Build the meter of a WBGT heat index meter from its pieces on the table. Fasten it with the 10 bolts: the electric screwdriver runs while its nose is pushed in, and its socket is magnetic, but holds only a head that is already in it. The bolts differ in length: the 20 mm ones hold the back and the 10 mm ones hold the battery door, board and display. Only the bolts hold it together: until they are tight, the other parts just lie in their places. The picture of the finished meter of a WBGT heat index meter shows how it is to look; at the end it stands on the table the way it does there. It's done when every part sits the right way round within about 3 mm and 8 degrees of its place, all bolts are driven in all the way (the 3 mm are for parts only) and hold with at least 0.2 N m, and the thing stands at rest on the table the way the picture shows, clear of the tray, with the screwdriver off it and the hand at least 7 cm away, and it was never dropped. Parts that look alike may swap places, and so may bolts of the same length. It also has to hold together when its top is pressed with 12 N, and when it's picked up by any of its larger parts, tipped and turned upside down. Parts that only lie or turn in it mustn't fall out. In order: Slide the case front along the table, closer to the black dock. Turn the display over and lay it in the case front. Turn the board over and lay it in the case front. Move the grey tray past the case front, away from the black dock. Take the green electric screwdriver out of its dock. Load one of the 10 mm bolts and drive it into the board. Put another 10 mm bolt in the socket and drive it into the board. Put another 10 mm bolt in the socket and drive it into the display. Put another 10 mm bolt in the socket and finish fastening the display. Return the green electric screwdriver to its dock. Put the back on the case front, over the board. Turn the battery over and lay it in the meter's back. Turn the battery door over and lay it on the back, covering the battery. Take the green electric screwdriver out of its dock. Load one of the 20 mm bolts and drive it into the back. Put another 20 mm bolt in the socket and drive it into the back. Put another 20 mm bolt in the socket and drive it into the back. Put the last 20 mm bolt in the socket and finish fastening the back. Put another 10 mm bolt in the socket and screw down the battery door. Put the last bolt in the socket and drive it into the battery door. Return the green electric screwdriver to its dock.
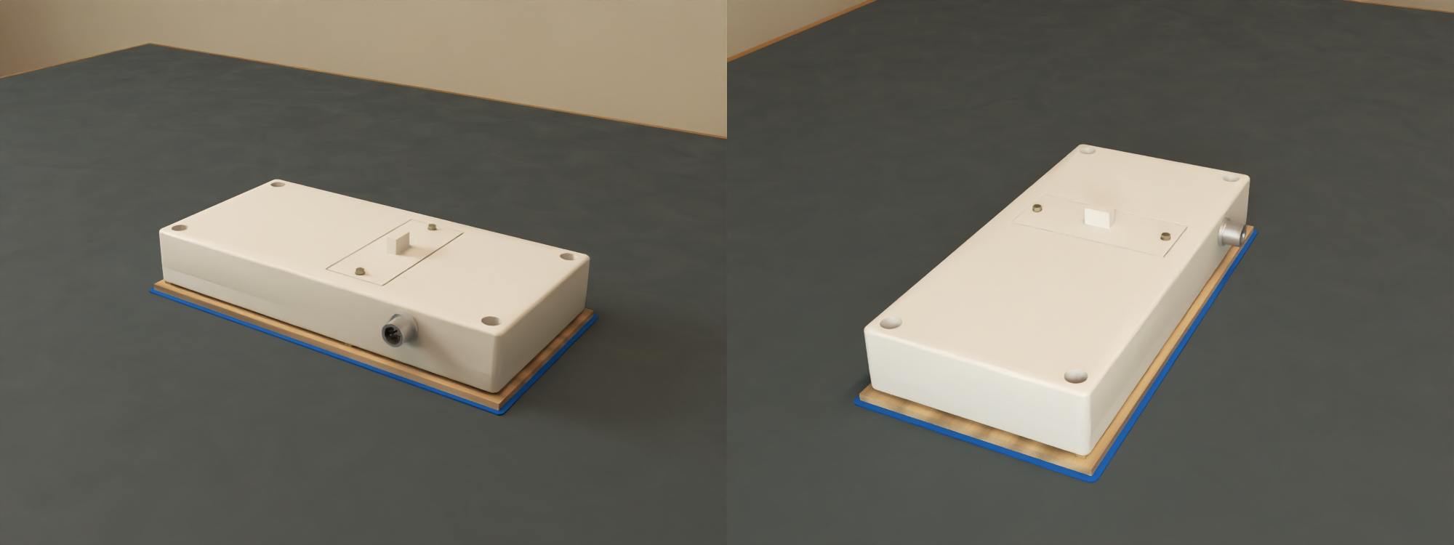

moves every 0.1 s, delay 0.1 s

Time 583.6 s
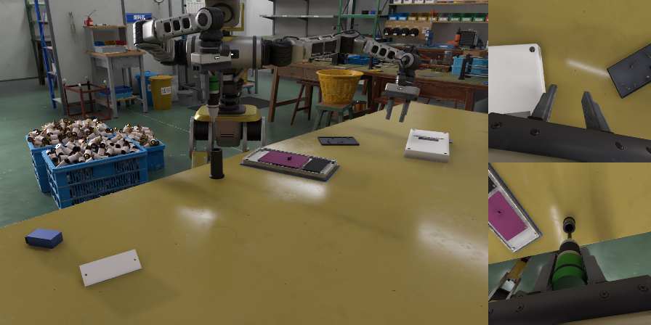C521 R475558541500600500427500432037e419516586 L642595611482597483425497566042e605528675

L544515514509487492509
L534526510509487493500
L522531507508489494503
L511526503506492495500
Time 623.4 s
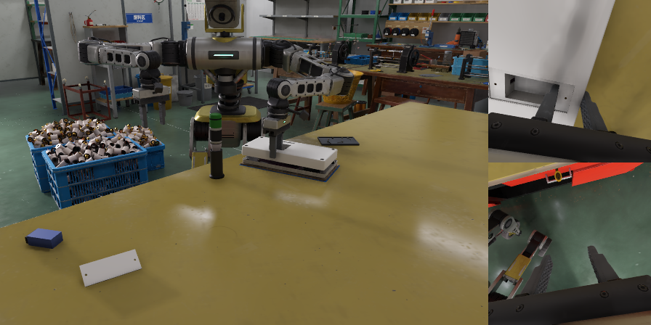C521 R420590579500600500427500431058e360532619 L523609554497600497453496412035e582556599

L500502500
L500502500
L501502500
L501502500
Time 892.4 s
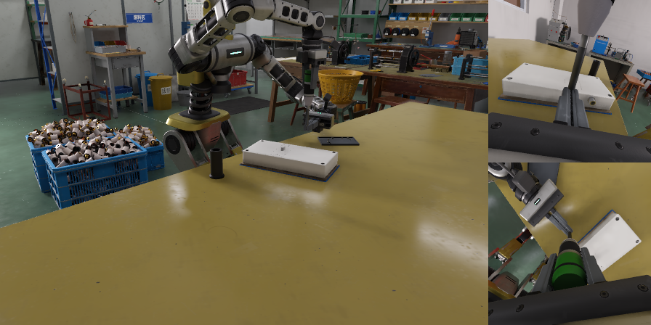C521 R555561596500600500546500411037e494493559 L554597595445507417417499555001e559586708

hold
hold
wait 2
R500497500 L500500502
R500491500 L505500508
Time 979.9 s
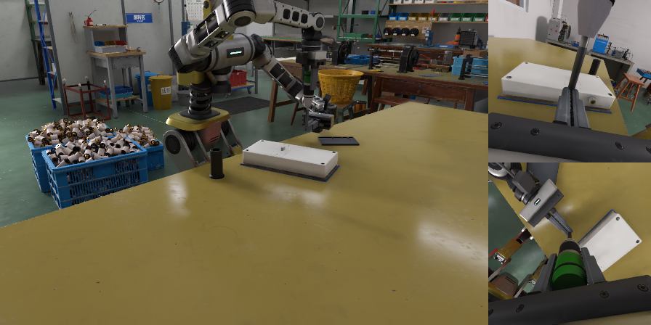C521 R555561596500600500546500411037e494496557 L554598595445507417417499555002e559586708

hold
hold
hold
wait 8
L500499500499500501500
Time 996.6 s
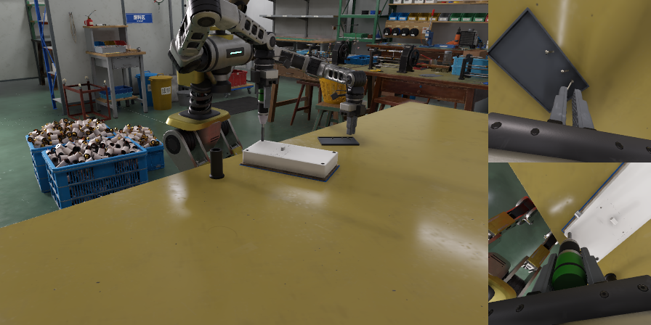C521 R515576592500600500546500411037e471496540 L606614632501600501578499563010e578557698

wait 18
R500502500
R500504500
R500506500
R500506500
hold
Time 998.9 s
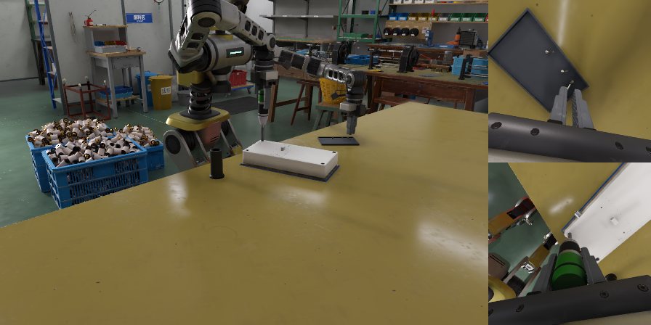C521 R515577592500600500546500411037e471496540 L606614632501600501578499563010e578557698

R500504500
hold
hold
R500504500
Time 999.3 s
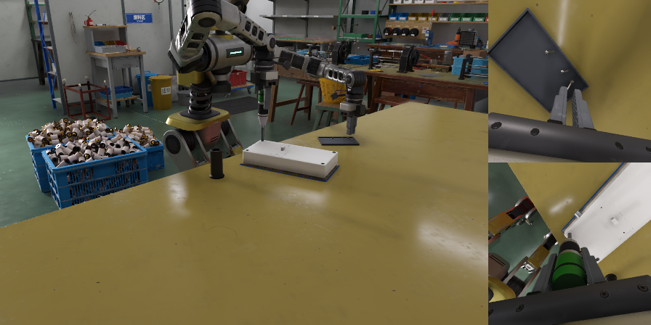C521 R515577592500600500546500411037e471496540 L606614632501600501578499563010e578557698

hold
hold
R500504500
hold
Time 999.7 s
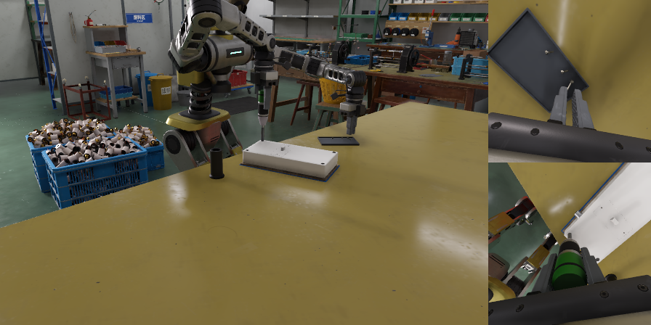C521 R515578592500600500546500411037e471496540 L606614632501600501578499563010e578557698

hold
R500504500
hold
R500504500
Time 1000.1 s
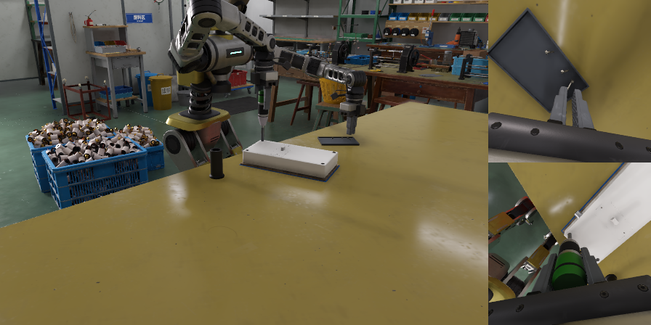C521 R515578592500600500546500411037e472496540 L606614632501600501578499563010e578557698

hold
hold
R500504500
hold
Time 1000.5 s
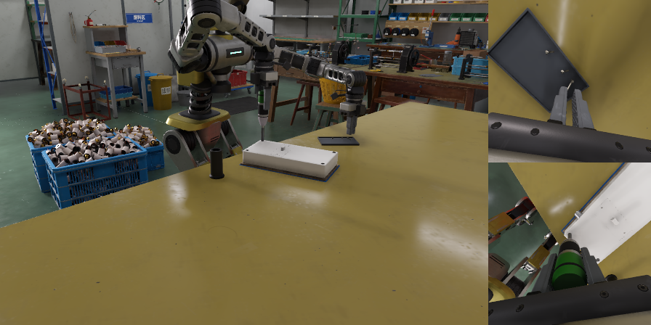C521 R515578592500600500546500411037e471496540 L606614632501600501578499563010e578557698

R500504500
hold
R500504500
hold
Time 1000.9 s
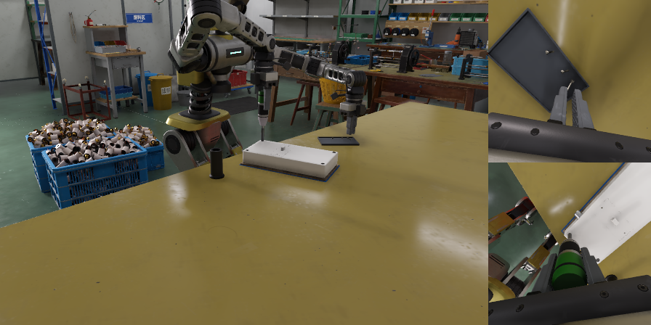C521 R515578592500600500546500411037e472496540 L606614632501600501578499563010e578557698

hold
R500504500
hold
hold
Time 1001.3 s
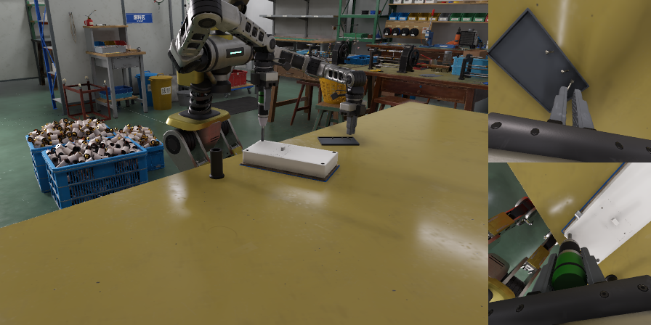C521 R515578592500600500546500411036e472496540 L606614632501600501578499563010e578557698

hold
R500504500
hold
hold
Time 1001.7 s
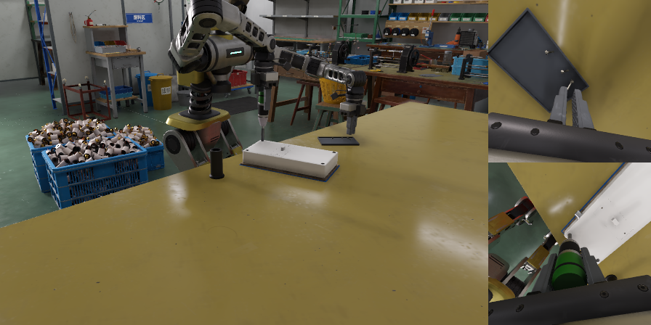C521 R515578592500600500546500411037e472496540 L606614632501600501578499563010e578557698

R500504500
hold
hold
hold
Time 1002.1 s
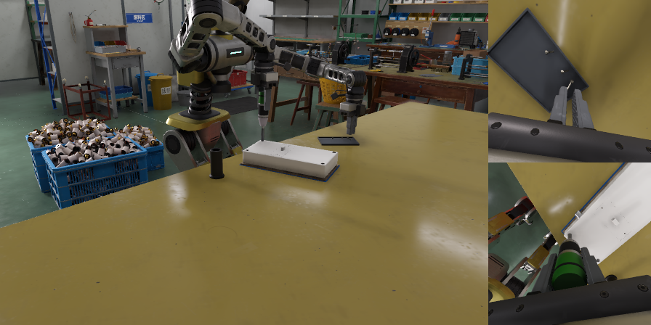C521 R515579592500600500546500411037e472496540 L606614632501600501578499563010e578557698

R500504500
hold
hold
hold
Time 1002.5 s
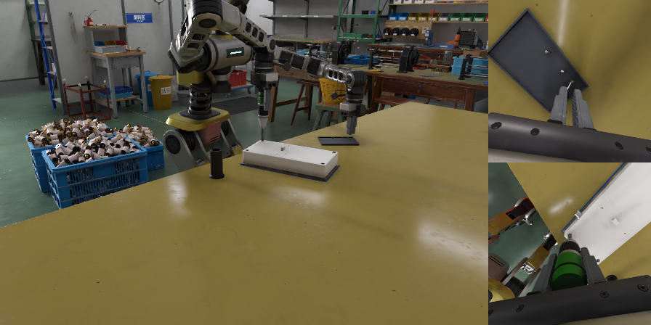C521 R515579592501600500546500411037e472497540 L606614632501600501578499563010e578557698

hold
hold
R499504500
R500504500
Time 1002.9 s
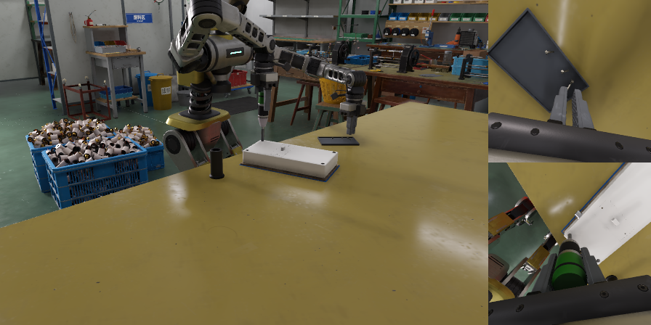C521 R515579592501600500546500411037e472497540 L606614632501600501578499563010e578557698

hold
hold
hold
hold
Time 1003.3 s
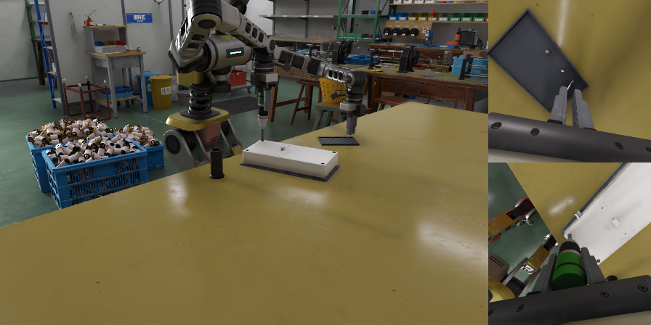C521 R515579592501600500546500411037e472497540 L606614631501600501578499563010e578557698

R500504500
hold
hold
hold
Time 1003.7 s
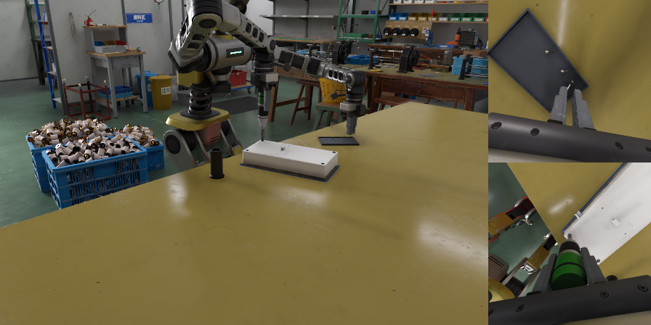C521 R515579592500600500546500411037e472497540 L606614632501600501578499563010e578557698

hold
hold
hold
hold
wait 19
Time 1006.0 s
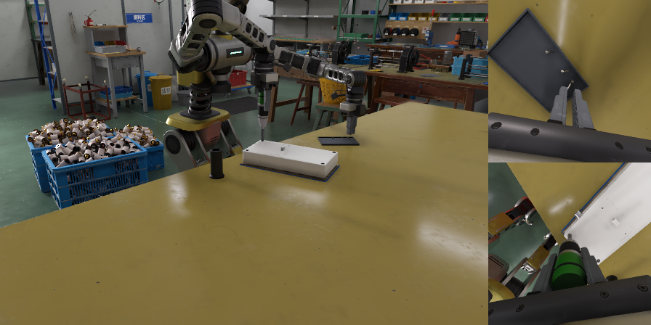C521 R515579592500600500546500411037e472497540 L606614632501600501578499563010e578557698

hold
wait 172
L500501500500499500500
R499500500 L500505500500495500500
R499496500 L500510500499492500500
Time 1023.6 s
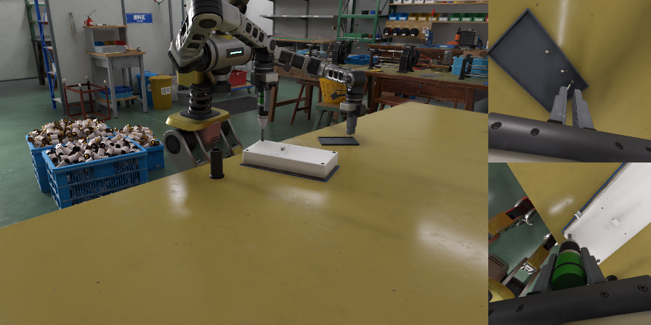C521 R515579592500600500546500411037e472497540 L606614632501600501577499563010e578557698

R499492500 L500510499499493500500
R499489500 L501507499500495500500
R500482500 L500505500
R500480499 L500505501
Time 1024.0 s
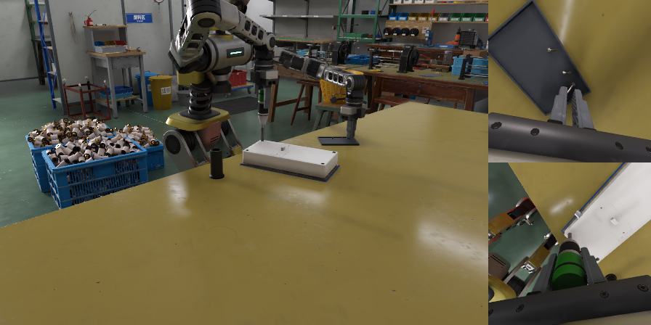C521 R515576592501600500546500411037e470496540 L606618631500600501571499571010e577558698

R500481499 L500505501
R500485500 L500505500
R500491501 L499505500
L499507500
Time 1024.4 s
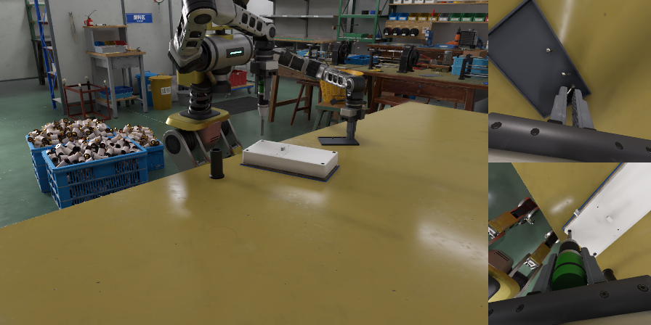C521 R515568591500600500546500411037e467494540 L606619632501600501570499571010e577559698

hold
L500504499500500500490
hold
hold
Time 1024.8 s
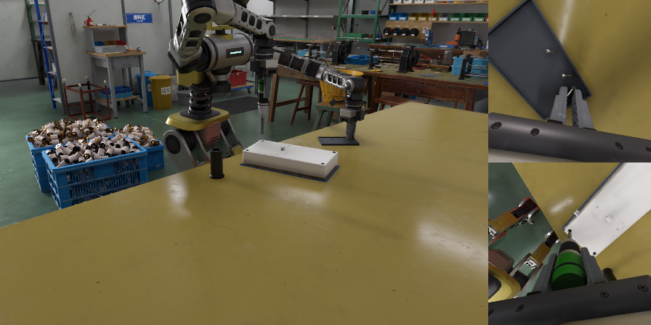C521 R515568592500600500546500411037e467493540 L605620631500600501571499571005e577559698

L501504501
hold
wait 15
R501495500 L501500501
R501486499e494494503 L501491501
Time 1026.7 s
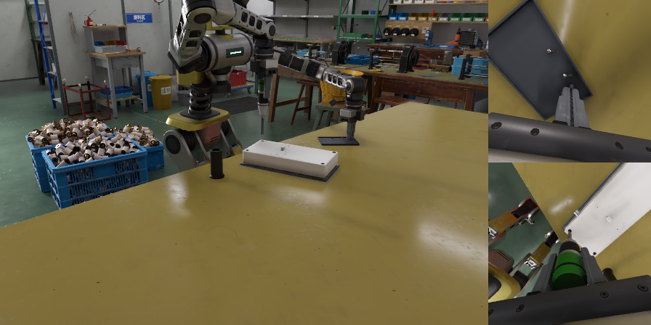C521 R515568592500600500546500411037e467493540 L605620631500600501571499571002e577559698

R504475500 L500480500498498503500
R510465501 L498470498493495509500
R522465502 L493469496490491515500
R537479504500500499500 L484473492489488520500
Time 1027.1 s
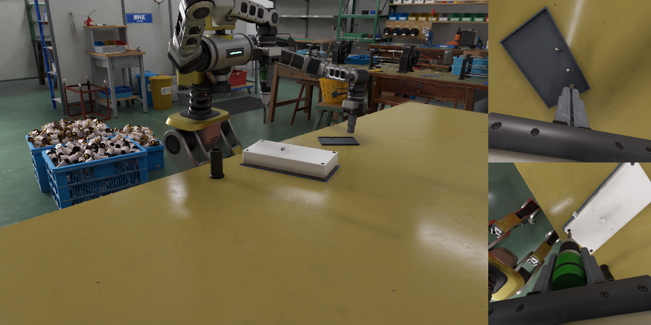C521 R518556592500600500546500411037e466490542 L605610631492599494566510574002e578557699

R547494505e533498517 L476480488488486523500
R550501504 L473488487489486524500
R548503504 L471492487491485525500
R545503503500500499500 L469494485492484525500
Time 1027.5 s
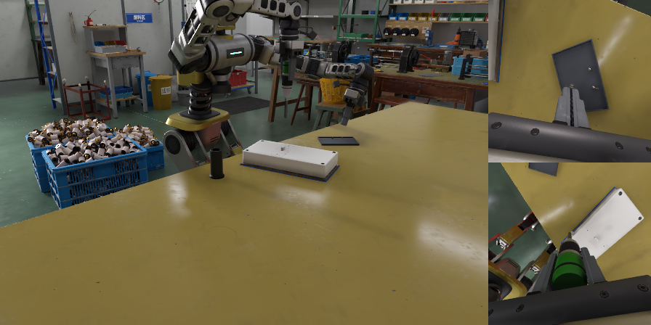C521 R538553594500600500546500411037e478489549 L594603626463589473541542581002e577558702

R538503502 L468495485493484525500
R527502502 L467496485495484525500
R516501501500500499500 L467496485497484525500
R507500500 L468496485498484525500
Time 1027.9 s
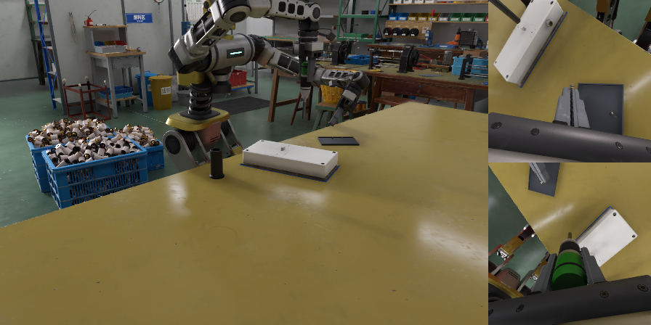C521 R552554595501600500546500411037e490493556 L580601619442567454501557582002e574565705

L470497484498484526500
L472497483499484526500
L474497482501485526500
L477496480502485526500e489514504
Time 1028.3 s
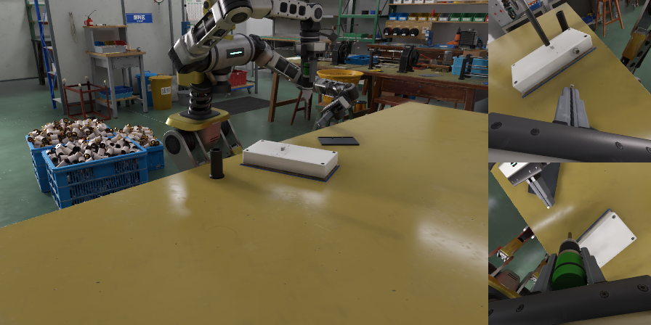C521 R554555595501600501546500411037e492494556 L568599612434542438460550576002e569573709

L479497479502485526500
L481498478503486526500
L483498478504487525500
L485499478504488523500
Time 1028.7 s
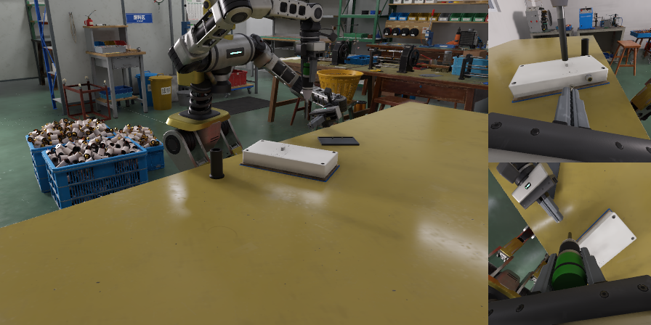C521 R553555595502600500546500411037e492493556 L559598602437519425429524566002e563580710

L488500481504490520500
L492500487503493514500
L495500492502496508500
hold
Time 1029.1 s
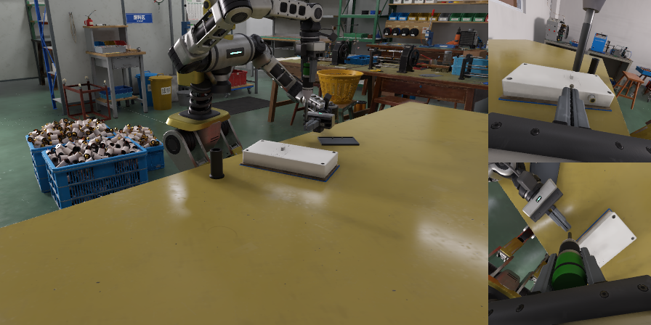C521 R553555595501600501546500411037e492493556 L554598595444507417417501556002e559586708

hold
L500500501500500500500
hold
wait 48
R502503501
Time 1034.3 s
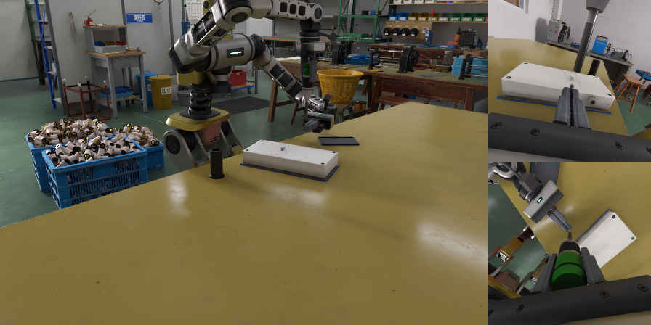C521 R553555595502600500546500411037e492493556 L554598595445507417417499556002e559586708

R503508502
R503509502
R502506501
R501503501 L500499500
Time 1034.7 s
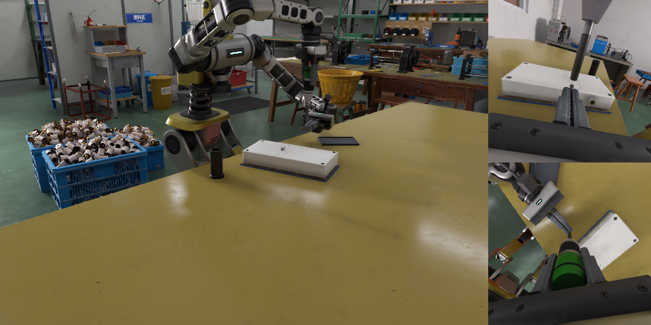C521 R555558596501600501546500411037e493495557 L554598595445507417417499556002e559586708

R500503500
hold
hold
hold
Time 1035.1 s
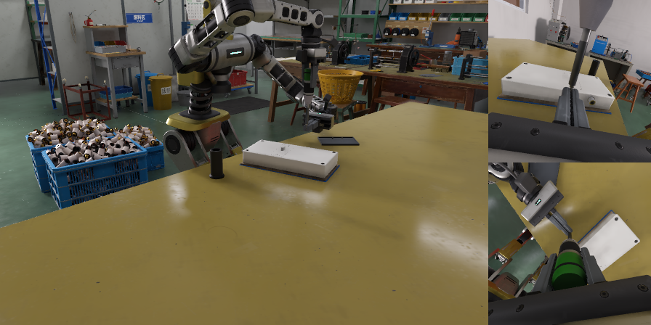C521 R555559596501600500546500411037e494495556 L554598595445507417417499556002e559586708

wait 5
R500500500
R500501500
R500503501
R500503501
R500504501e500499501
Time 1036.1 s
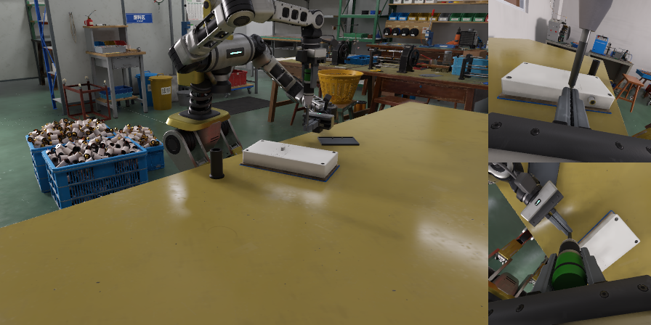C521 R555560596501600500546500411037e494496556 L554598595445507417417499555002e559586708

R500505500
R500506500
R500507501
R500506501
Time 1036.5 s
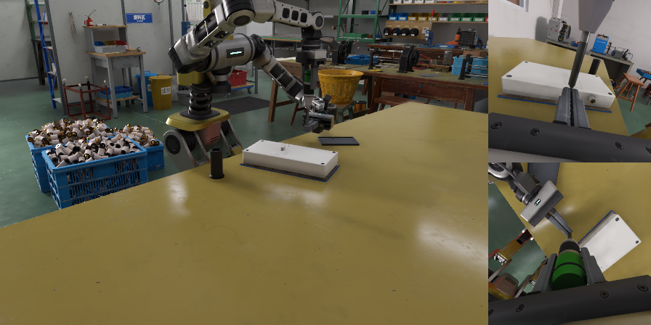C521 R555561596501600500546500411037e494496557 L554599595445508417417499555002e559586708

hold
hold
hold
R500501500
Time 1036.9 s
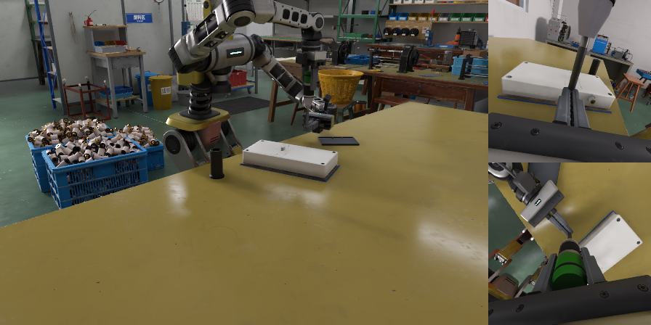C521 R555562596501600501546500411037e494496557 L554598595445507417417499555002e559586708

R500498500
R500497500
hold
hold
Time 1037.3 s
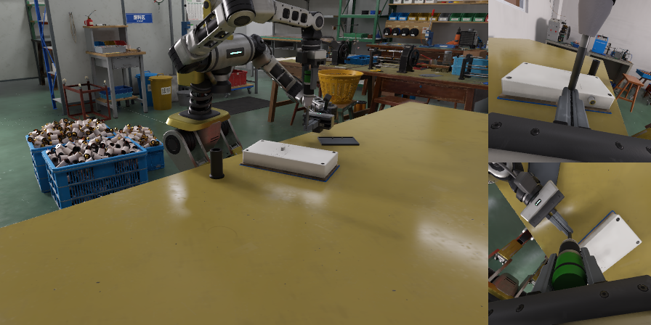C521 R555561596501600501546500411037e494496557 L554598595444507417417499556001e559586708

hold
hold
hold
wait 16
L500500500500500500517
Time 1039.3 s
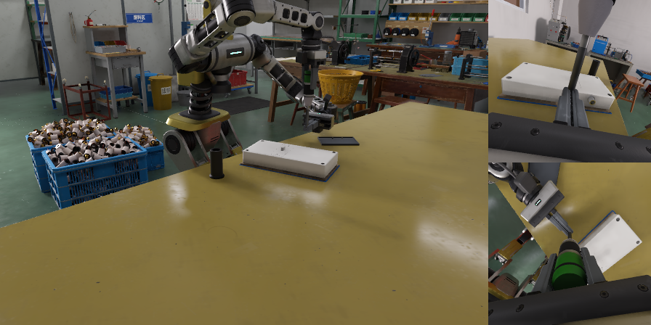C521 R555561596501600501546500411037e494496557 L554598595445507417417499555001e559586708

hold
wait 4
R500498500 L500500501
R500492500 L505499508
R500484500 L512499516
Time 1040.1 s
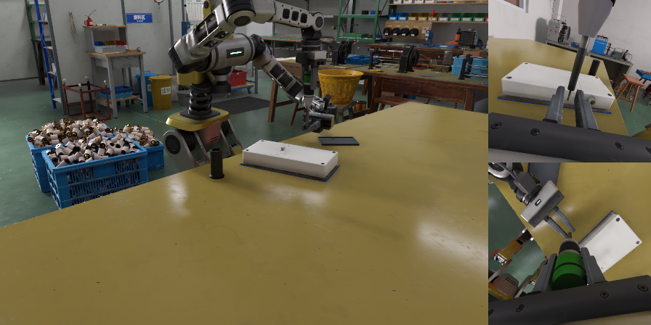C521 R555561596501600501546500411037e494496557 L554598595445507417417499556018e559586708

R500479498 L519500524505505497500
R500479495 L525502529512510493500
R501487480 L529503528519512489500
R501496464 L530506526523512487503
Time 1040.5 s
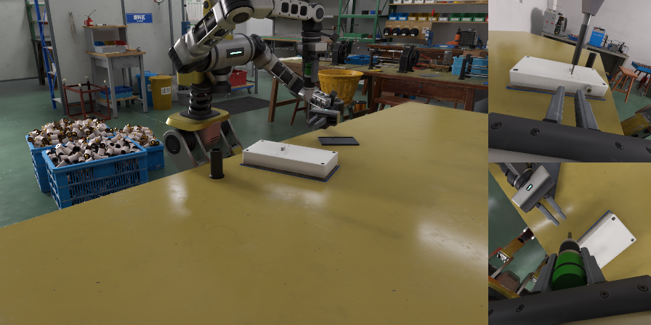C521 R555554595502600501546500411037e492493557 L562598605439516422421498561018e563580712

R501502453 L531506525525510485500
R502503450e488507483 L532506526526507484496
R502503450 L532505526526504483500
R502503450 L531506525526502482500
